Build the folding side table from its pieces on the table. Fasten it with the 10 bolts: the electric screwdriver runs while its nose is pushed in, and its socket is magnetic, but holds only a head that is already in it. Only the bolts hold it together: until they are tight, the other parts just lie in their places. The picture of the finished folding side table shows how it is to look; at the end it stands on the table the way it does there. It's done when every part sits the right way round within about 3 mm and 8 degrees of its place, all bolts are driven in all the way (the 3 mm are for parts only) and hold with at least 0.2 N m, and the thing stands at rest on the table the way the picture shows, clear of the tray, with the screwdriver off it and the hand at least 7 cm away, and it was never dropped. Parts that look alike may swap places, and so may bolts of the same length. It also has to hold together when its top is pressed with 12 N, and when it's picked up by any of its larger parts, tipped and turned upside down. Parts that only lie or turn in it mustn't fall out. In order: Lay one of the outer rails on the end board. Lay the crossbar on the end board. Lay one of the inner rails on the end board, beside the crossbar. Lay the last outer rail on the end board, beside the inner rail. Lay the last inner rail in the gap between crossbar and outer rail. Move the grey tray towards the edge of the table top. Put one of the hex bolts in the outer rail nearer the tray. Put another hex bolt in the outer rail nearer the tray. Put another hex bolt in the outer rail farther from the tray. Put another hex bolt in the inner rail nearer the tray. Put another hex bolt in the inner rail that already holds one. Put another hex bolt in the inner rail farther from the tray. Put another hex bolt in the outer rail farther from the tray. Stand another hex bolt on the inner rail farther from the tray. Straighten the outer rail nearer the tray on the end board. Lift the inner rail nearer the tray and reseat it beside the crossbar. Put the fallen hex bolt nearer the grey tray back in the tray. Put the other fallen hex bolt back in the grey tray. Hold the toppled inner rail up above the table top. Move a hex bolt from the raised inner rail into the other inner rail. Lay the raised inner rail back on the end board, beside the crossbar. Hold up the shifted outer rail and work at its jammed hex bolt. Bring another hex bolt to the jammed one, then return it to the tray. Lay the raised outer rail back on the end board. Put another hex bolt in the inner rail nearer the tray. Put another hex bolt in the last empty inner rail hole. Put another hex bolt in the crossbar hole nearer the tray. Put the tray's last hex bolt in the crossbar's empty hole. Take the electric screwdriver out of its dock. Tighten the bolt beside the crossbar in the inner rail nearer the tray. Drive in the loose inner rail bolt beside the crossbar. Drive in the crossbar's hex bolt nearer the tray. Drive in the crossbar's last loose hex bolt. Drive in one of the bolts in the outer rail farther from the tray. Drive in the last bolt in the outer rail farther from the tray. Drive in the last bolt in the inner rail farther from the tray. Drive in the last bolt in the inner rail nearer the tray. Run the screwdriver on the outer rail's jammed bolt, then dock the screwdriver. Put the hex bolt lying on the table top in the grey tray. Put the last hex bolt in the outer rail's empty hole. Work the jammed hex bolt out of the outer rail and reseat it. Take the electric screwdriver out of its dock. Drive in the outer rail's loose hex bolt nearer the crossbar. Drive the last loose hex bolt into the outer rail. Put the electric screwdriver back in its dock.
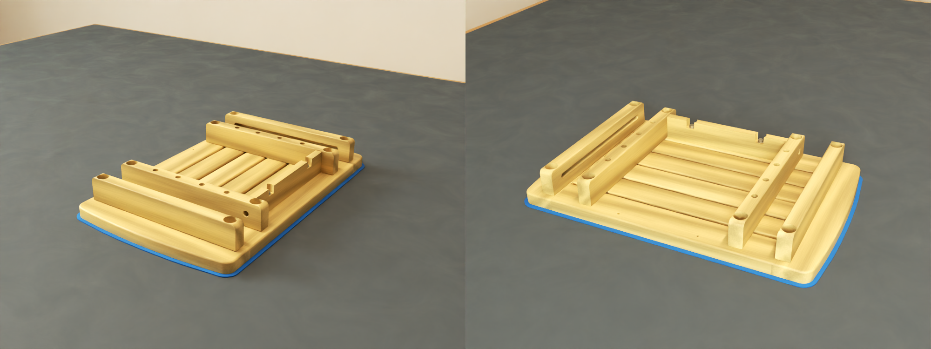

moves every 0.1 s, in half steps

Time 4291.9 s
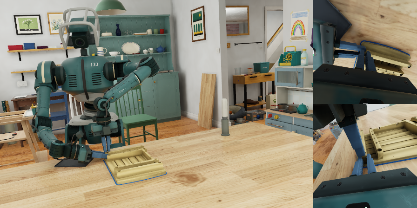C509 R437604555589532532534501406013e348572599 L437598556501600499591500542006e492508593

hold
hold
hold
hold
hold
hold
hold
hold
L500494500
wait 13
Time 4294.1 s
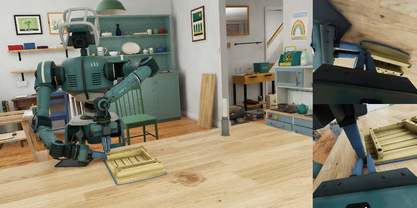C509 R437604555589532532534501406013e348572599 L437598556501600499591500542006e492508593

hold
hold
hold
hold
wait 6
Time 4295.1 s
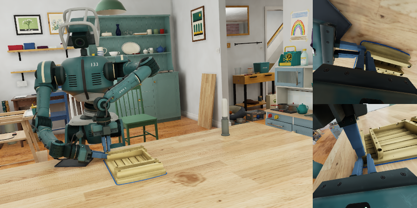C509 R437604555589532532534501406013e348572599 L437598556501600499591500542006e492508593

hold
hold
hold
hold
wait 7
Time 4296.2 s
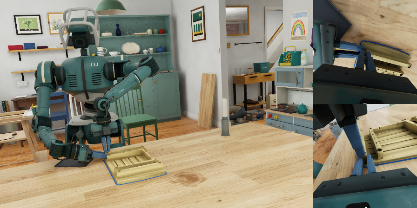C509 R437604555589532532534501406013e348572599 L437598556501600499591500542006e492508593

hold
hold
hold
hold
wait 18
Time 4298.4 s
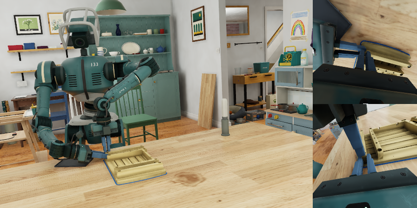C509 R437604555589532532534501406013e348572599 L437598556501600499591500542006e492508593

hold
hold
hold
L498494499
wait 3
R496518505
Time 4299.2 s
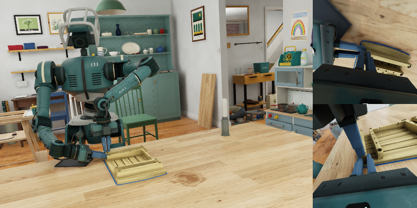C509 R437604555589532532534501406013e348572599 L437598556501600499591500542006e492508593

hold
hold
hold
hold
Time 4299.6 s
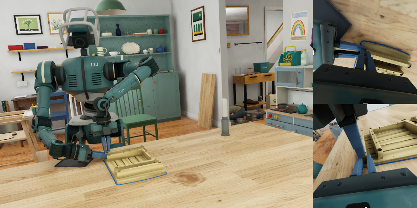C509 R437604555589532532534501406013e348572599 L437598556501600499591500542006e492508593

hold
hold
hold
hold
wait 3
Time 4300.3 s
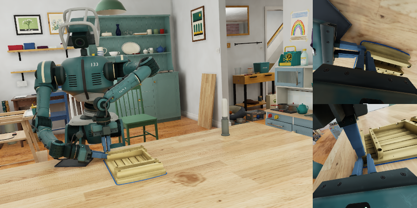C509 R437604555589532532533501406013e348572599 L437598556501600499591499542006e492508593

hold
hold
hold
hold
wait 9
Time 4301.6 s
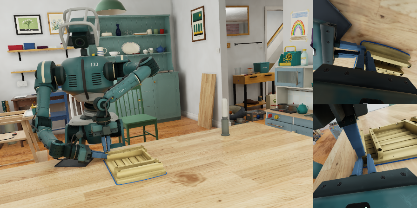C509 R437604555589532532533501406013e348572599 L437598556501600499591499542006e492508593

hold
R498518503
hold
hold
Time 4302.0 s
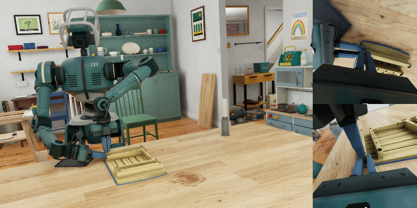C509 R437604555589532532534501406013e348572599 L437598556501600499591499542006e491508593

hold
hold
hold
hold
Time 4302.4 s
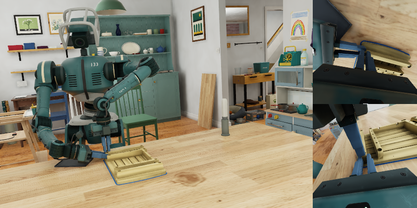C509 R437604555589532532534501406013e348572599 L437598556501600499591499542006e491508593

hold
hold
hold
hold
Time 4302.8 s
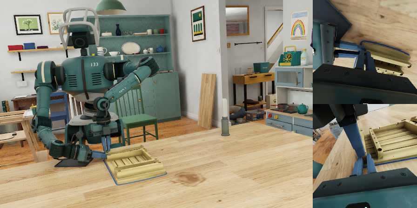C509 R437604555589532532534501406013e348572599 L437598556501600499591499542006e492508593

hold
hold
hold
hold
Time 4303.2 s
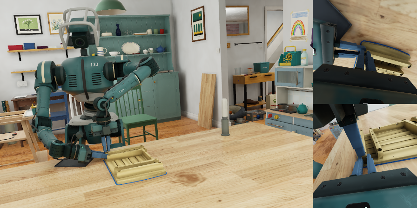C509 R437604555589532532534501406013e348572599 L437598556501600499591499542006e492508593

hold
hold
hold
hold
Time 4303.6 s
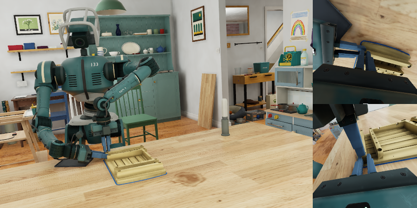C509 R437604555589532532534501406013e348572599 L437598556501600499591500542006e492508593

hold
hold
hold
hold
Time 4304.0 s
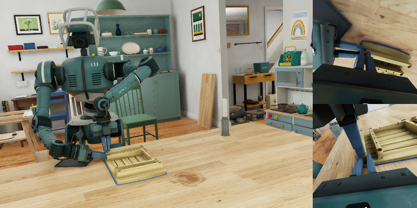C509 R437604555589532532534501406013e348572599 L437598556501600499591500542006e492508593

hold
hold
hold
hold
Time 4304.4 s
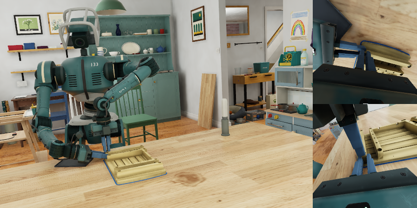C509 R437604555589532532534501406013e348572599 L437598556501600499591499542006e491508593

L501494498
hold
hold
L500492500
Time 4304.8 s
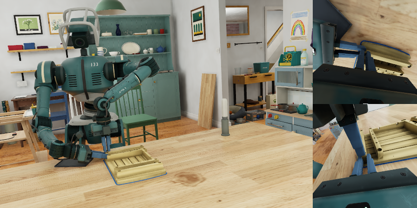C509 R437604555589532532534501406013e348572599 L437598556501600499591500542006e492508593

hold
hold
hold
hold
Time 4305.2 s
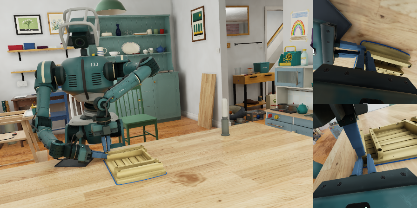C509 R437604555589532532534501406013e348572599 L437598556501600499591500542006e492508593

hold
hold
hold
hold
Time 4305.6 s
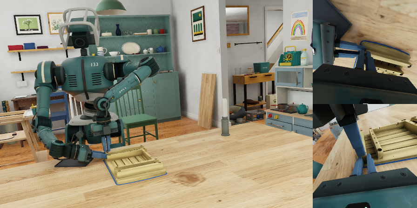C509 R437604555589532532534501406013e348572599 L437598556501600499591500542006e492508593

hold
hold
hold
hold
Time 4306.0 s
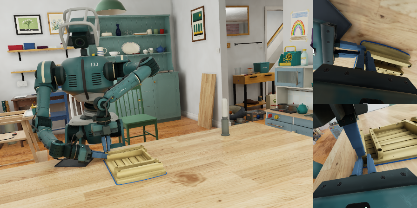C509 R437604555589532532534501406013e348572599 L437598556501600499591500542006e492508593

hold
hold
hold
hold
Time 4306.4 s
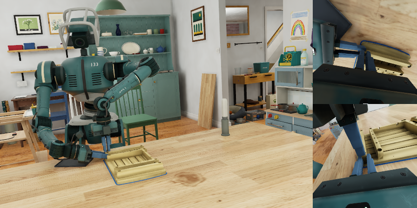C509 R437604555589532532534501406013e348572599 L437598556501600499591500542006e492508593

hold
hold
hold
hold
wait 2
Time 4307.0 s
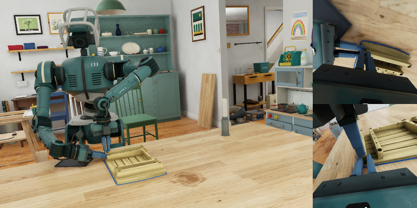C509 R437604555589532532534501406013e348572599 L437598556501600499591500542006e492508593

hold
hold
hold
L500494500
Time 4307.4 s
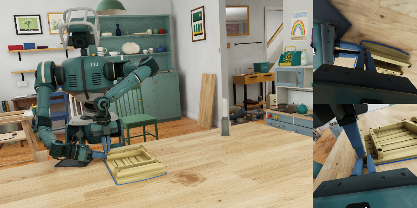C509 R437604555589532532534501406013e348572599 L437598556501600499591500542006e492508593

hold
hold
hold
hold
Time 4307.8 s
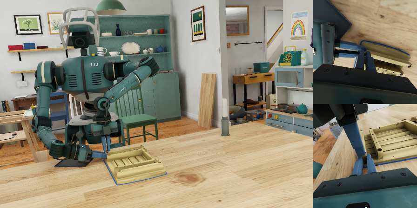C509 R437604555589532532534501406013e348572599 L437598556501600499591500542006e492508593

hold
hold
hold
hold
hold
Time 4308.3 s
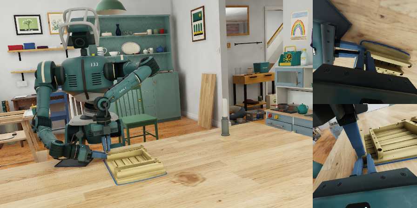C509 R437604555589532532534501406013e348572599 L437598556500600499591500542006e492508593

hold
hold
hold
hold
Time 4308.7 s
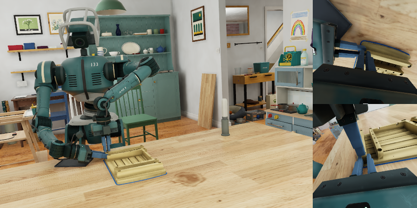C509 R437604555589532532534500406013e348572599 L437598556501600499591500542006e492508593

hold
hold
hold
hold
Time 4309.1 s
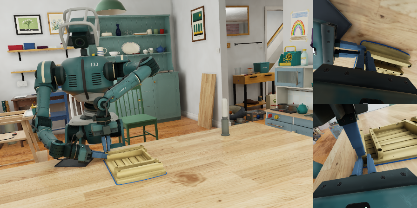C509 R437604555589533532534500406013e348572599 L437598556501600499591500542006e492508593

hold
hold
hold
hold
hold
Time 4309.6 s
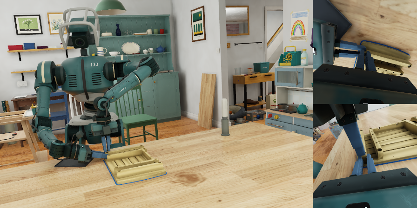C509 R437604555589533532534501406013e348572599 L437598556501600499591500542006e492508593

hold
hold
hold
hold
hold
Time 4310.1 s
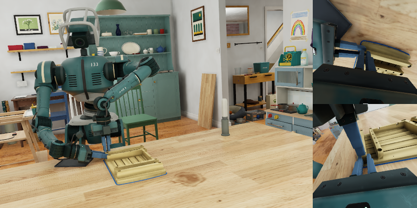C509 R437604555589533532534501406013e348572599 L437598556501600499591500542006e492508593

hold
hold
L500494500
hold
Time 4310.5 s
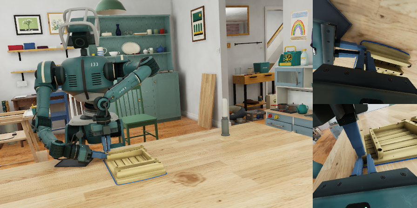C509 R437604555589533532534501406013e348572599 L437598556501600499591500542006e492508593

hold
L501492498
hold
hold
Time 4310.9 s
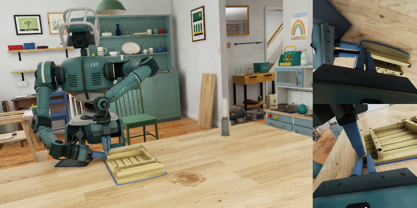C509 R437604555589533532534501406013e348572599 L437598556501600499591500542006e492508593

hold
hold
hold
hold
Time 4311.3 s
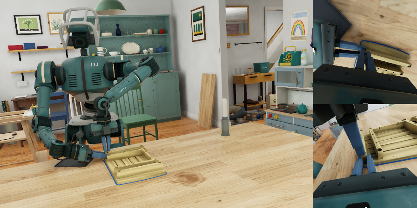C509 R437604555589533532534501406013e348572599 L437598556501600499591500542006e492508593

hold
hold
hold
hold
hold
